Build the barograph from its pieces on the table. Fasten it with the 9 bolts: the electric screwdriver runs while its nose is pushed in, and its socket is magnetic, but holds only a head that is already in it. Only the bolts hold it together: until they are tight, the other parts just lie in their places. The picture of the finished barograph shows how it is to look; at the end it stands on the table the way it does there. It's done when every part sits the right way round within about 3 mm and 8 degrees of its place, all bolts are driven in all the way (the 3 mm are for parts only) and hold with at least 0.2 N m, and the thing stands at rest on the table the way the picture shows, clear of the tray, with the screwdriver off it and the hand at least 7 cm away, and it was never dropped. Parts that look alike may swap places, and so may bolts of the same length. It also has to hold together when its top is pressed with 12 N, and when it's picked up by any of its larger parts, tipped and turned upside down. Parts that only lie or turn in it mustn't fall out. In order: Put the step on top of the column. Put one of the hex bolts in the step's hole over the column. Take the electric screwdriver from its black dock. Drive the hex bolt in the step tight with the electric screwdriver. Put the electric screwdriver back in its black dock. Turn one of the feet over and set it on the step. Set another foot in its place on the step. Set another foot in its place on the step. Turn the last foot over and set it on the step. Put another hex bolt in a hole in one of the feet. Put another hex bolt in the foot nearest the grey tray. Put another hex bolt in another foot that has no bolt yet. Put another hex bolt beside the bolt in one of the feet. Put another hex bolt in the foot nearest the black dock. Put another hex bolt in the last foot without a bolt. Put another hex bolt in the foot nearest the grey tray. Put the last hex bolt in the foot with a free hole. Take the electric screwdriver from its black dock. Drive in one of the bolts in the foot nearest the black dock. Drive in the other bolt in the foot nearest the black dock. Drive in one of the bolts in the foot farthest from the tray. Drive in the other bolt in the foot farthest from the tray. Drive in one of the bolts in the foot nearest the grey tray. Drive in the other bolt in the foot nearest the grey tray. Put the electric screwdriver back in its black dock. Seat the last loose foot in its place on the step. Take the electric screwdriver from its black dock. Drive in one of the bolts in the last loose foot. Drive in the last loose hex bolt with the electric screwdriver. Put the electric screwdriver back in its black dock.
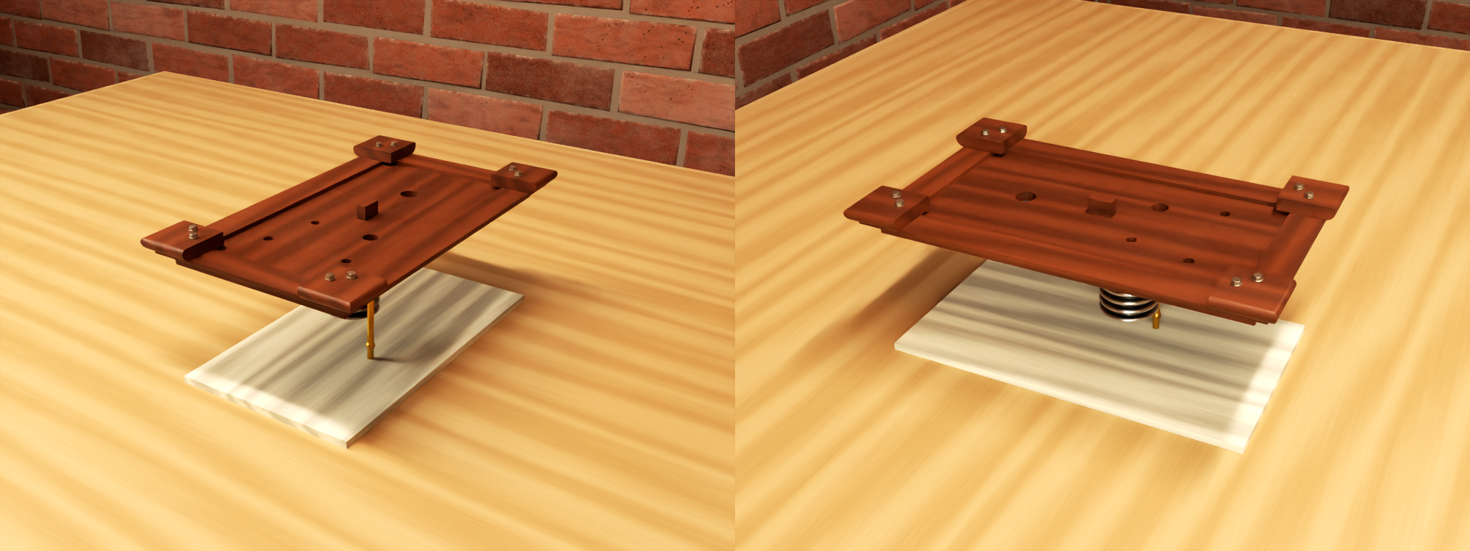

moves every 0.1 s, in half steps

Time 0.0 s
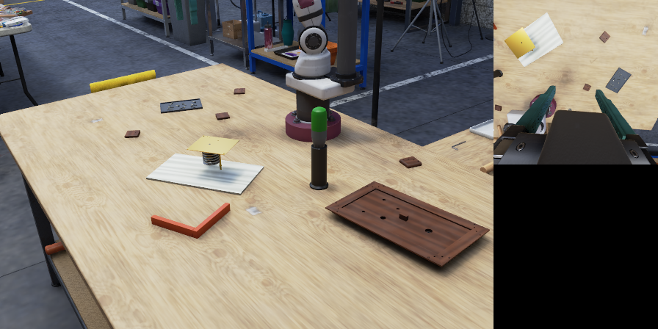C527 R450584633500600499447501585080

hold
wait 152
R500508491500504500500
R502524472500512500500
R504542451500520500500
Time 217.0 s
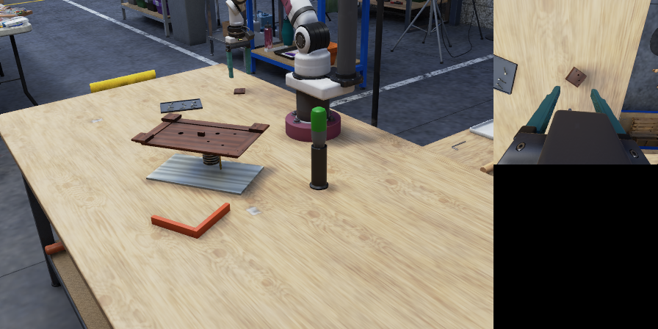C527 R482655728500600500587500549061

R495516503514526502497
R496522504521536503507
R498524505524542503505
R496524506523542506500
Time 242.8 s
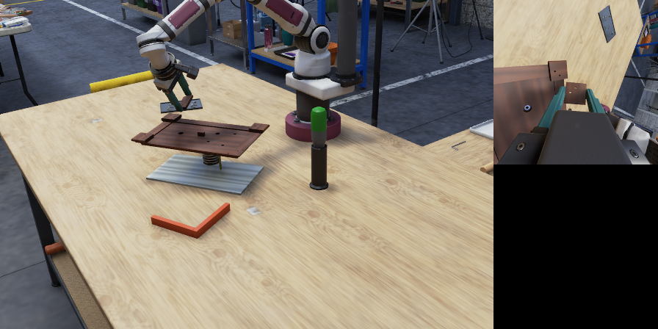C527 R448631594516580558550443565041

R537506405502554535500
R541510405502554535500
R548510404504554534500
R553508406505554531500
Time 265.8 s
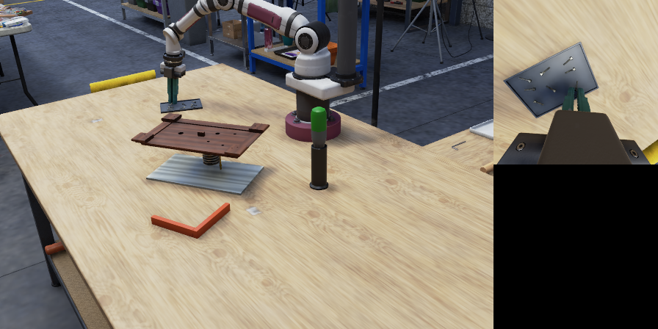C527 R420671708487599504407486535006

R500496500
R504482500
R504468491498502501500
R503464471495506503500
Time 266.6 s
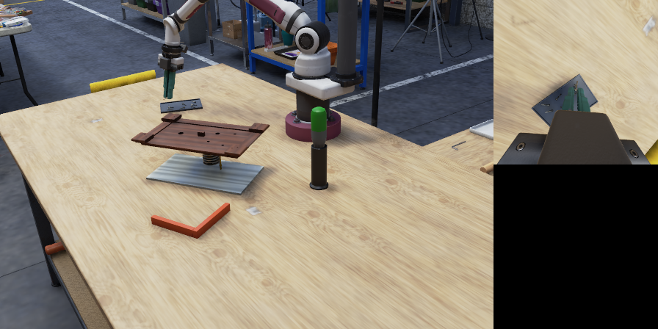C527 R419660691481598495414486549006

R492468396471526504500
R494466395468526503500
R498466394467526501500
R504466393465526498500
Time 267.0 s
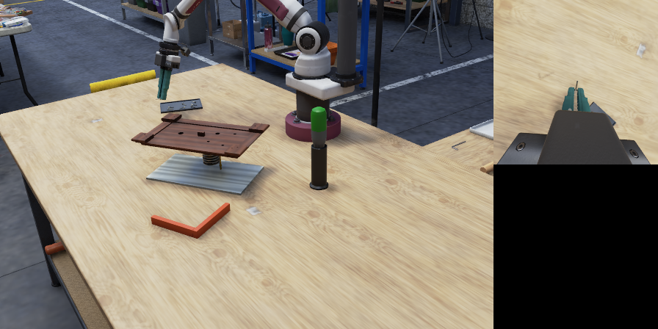C527 R418652666475594477428498569006

R510466392464526491500
R515466389462526488500
R524466392461526486500
R534466395461524481500
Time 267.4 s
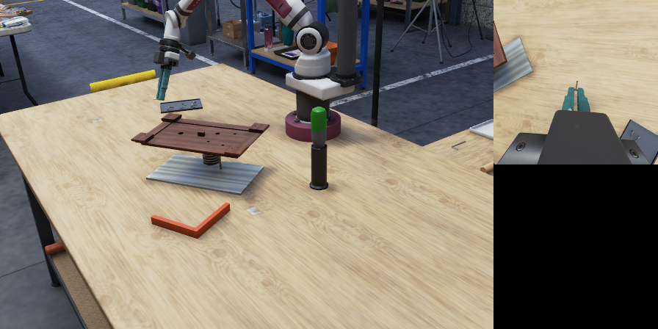C527 R422645643476588458444523580006

R539470395461522477500
R538476393461522472500
R538478393463522467500
R544478397464520464500
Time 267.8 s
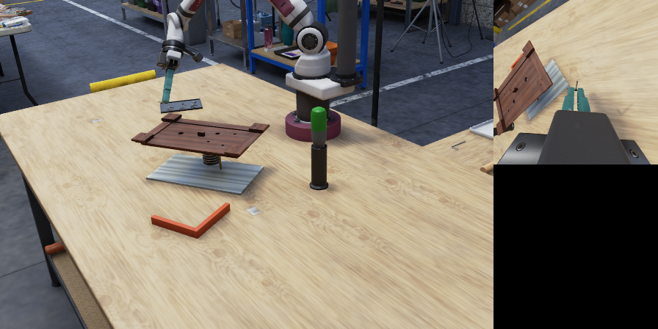C527 R429640623483580442463550579006

R554478399464520460500
R561478399466518455500
R568478405467516447500
R572480412471514443500
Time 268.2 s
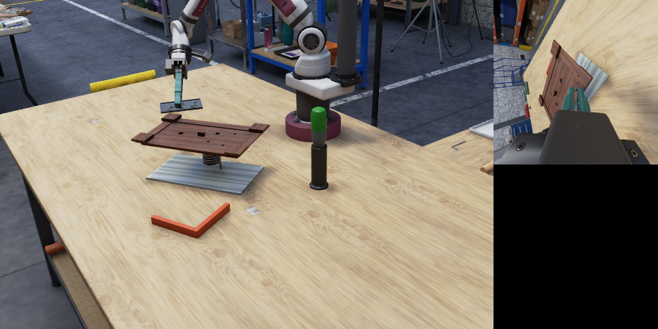C527 R443635599500565424500576565006

R579486417474510439500
R585492421478508435500
R591494427482506429500
R594496437486502424500
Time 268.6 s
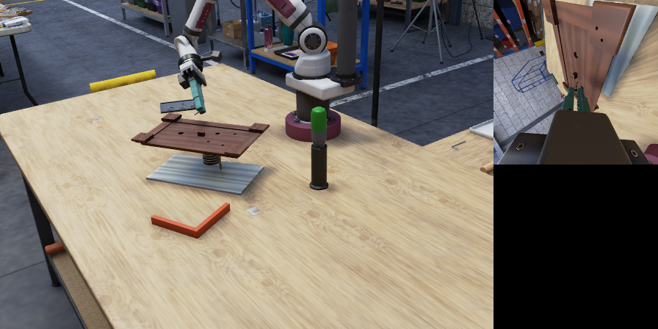C527 R462633582522548415542574552006

R595496448492498423500
R596496456499494422500
R598494464503490422500
R599492470510488423500
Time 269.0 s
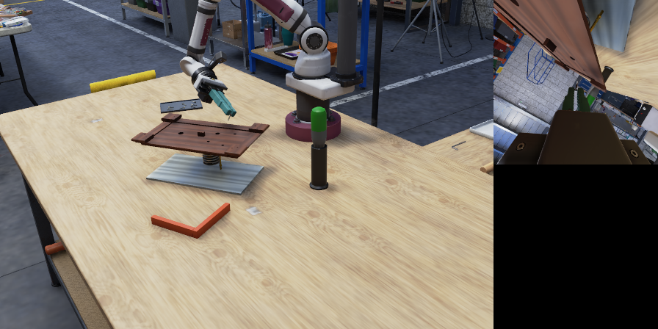C527 R480632574545530416571546554006

R591492476514486430500
R573494481513486442500
R551504485510488459500
R526516494506492477500
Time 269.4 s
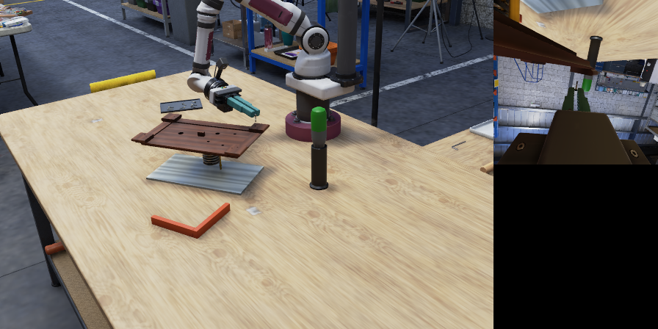C527 R497632569563513423577506564006

R509520500
R502510499501500497500
R500502500
hold
R500500500
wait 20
R499502498
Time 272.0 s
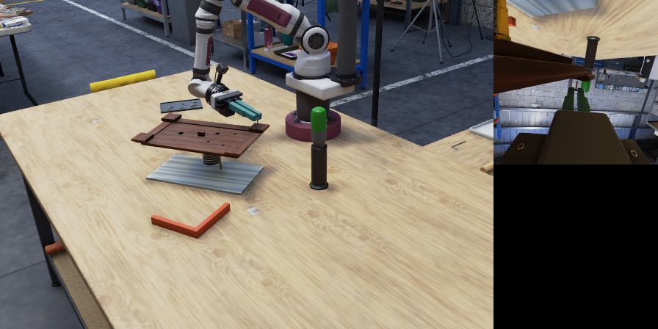C527 R497634569564512424576504564006

R499506498
R497506499
R498504501
R498504501
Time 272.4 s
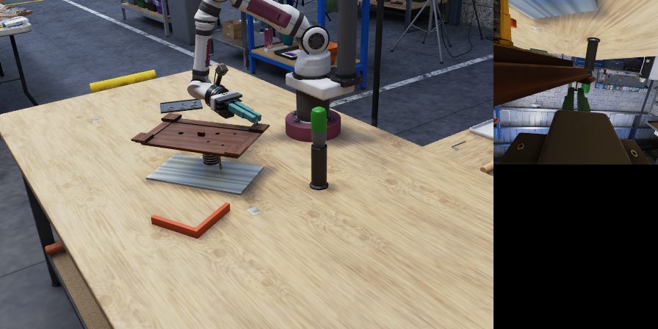C527 R497635569564512424576504564006

R500504500
R499504498
R499504498
R500504500
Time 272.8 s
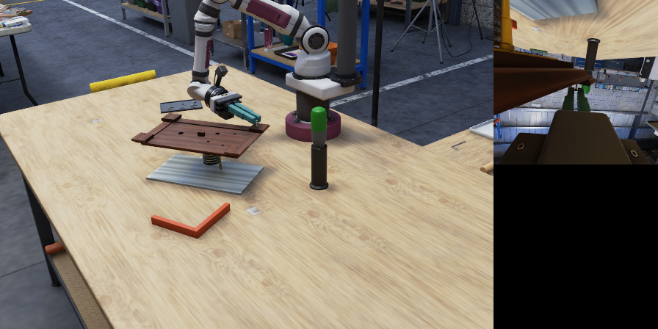C527 R497636568564512424576504564006

hold
R500502500
hold
hold
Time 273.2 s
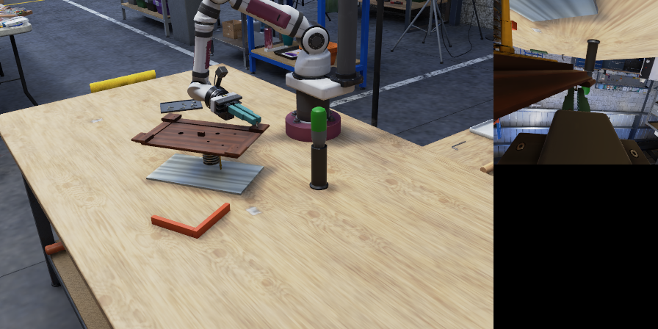C527 R497636569564512424576504564006

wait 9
R500504500
R502510499
hold
R500502500500500500515
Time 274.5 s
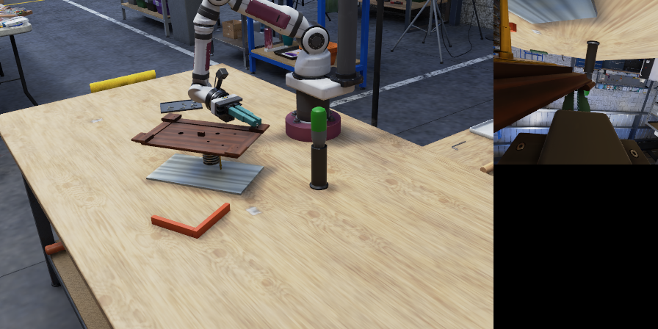C527 R497637568564512424576504564006

R500500500500500500506
hold
hold
hold
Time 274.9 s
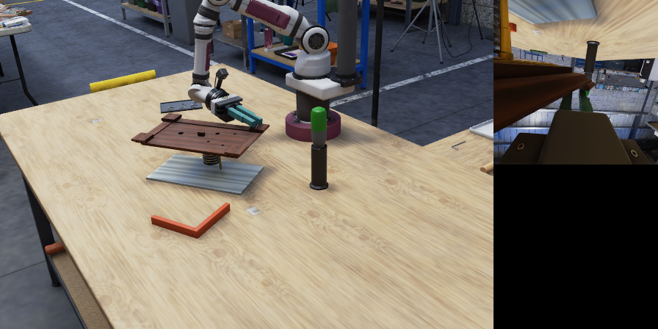C527 R497637568564512424576504564012

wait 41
R498498501
R497486504
R493474508501500502500
R479474515499504512500
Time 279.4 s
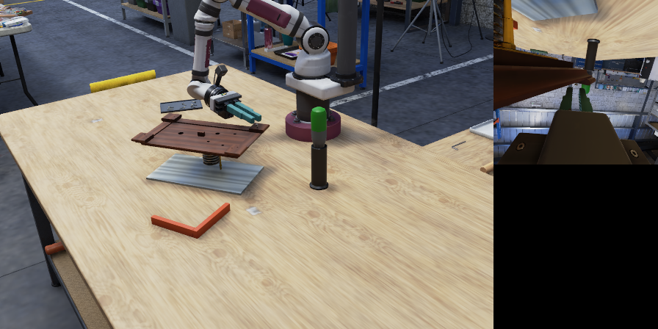C527 R496635569563513424576504564012

R459480521496508522500
R434492529494510541500
R413500537495512556500
R405504546497512564500
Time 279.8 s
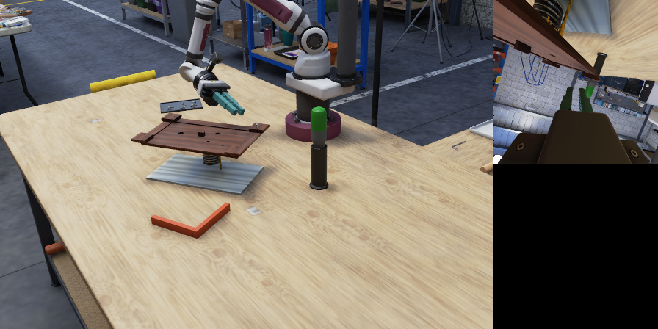C527 R485632575554524420577524559012

R403506552502510566500
R404506558506506564500
R406506563511504562505
R412506569516500557500
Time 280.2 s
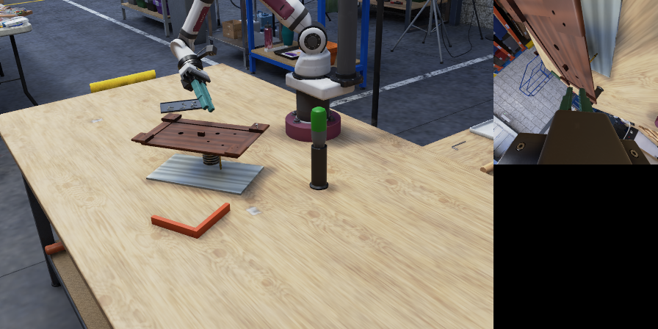C527 R465633587532547418561557556012

R420508576517498552500
R427512582520494548497
R435516584523492545500
R442518590525490541500
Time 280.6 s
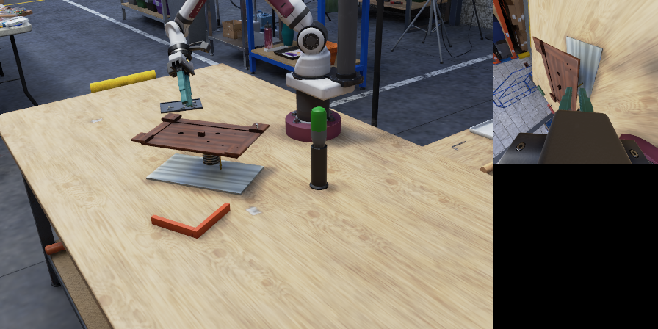C527 R446636606511568427532567567014

R448520596528490537500
R454524600528488533500
R460532603528486528500
R466534605530484523500
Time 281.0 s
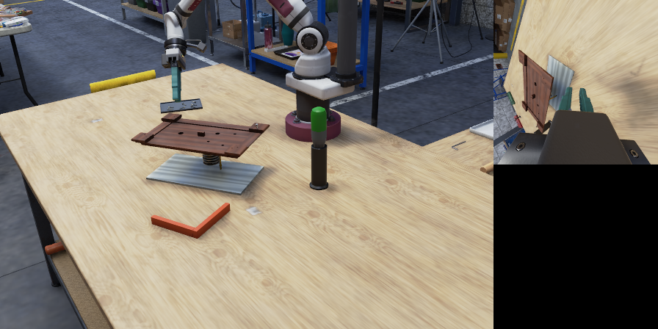C527 R437640625500580440512559580014

R468534606530484519500
R473536606528484515500
R478538607529482512500
R488538609530480510500
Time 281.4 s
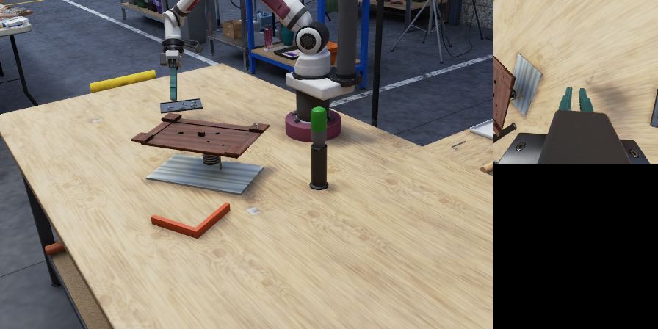C527 R431648651495591459492541591014

R495536610528480506500
R501538605526482503500
R505542603525482501500
R505540603524480499500
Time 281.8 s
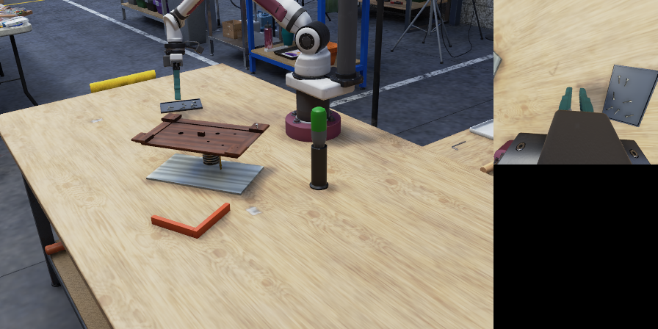C527 R431656674497597475478524595014

R504536601522480495500
R506532587518484495500
R509530567515486495500
R507532541
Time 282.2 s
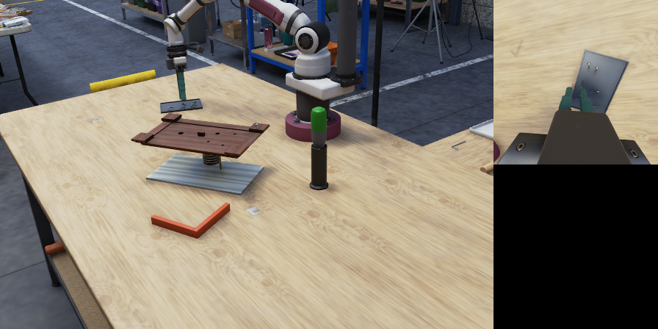C527 R432662691502599486467514593014

R503534519506496499500
R499522507
hold
hold
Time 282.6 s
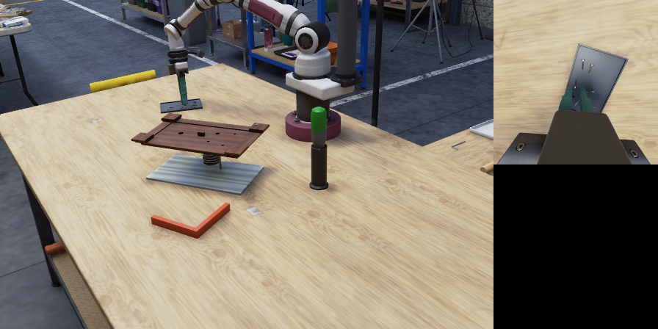C527 R433668695504599490464511593014

hold
hold
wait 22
R502504499
R502510499
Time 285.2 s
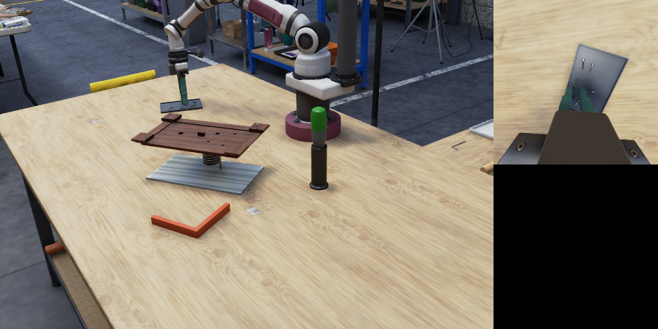C527 R433668695504599490464511593014

R502512499
R501510497
R501510497
R502510499
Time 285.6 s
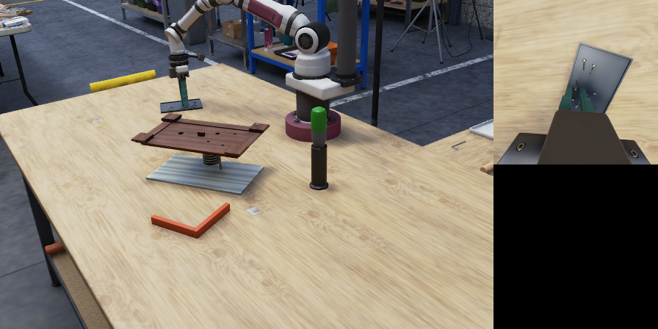C527 R433671695504599490464511593014

R502508499
hold
hold
R500502500499502498486
hold
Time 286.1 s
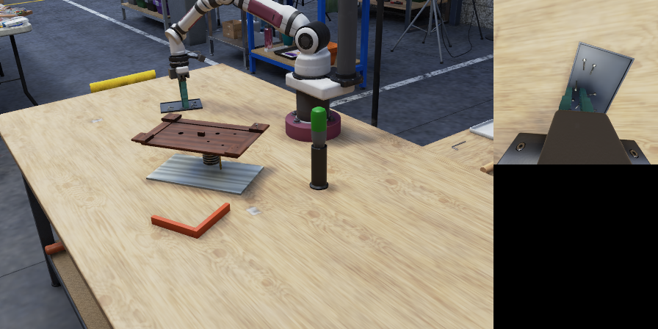C527 R433671695504599490465511593014

R500502500500500500500
hold
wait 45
R500502500
R498492501
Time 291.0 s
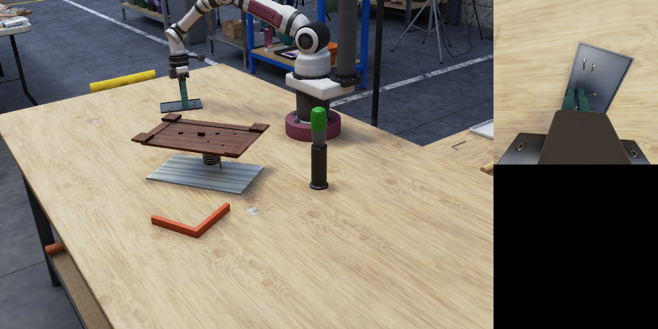C527 R433671695504599490465511593006

R497476499
R496462488496506502500
R496456475490512503500
R498450452481522503500
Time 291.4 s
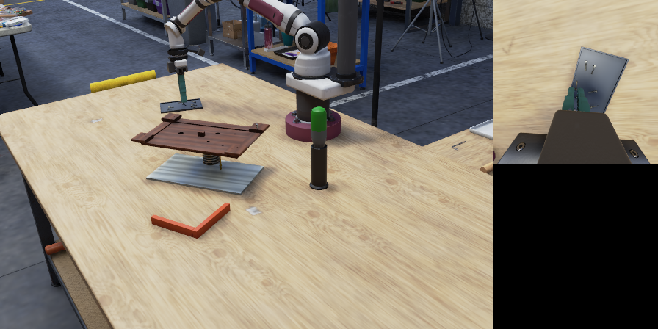C527 R432664692502599487469513594006

R499444427472534503500
R499440413465540498500
R501438410462540492500
R506440405460540487500
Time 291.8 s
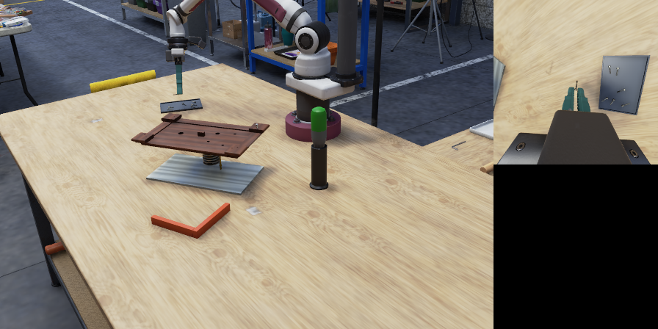C527 R432653678497595469492531595006

R505440399458540483500
R505444394456538475500
R507450394455536469500
R507456389453534461500
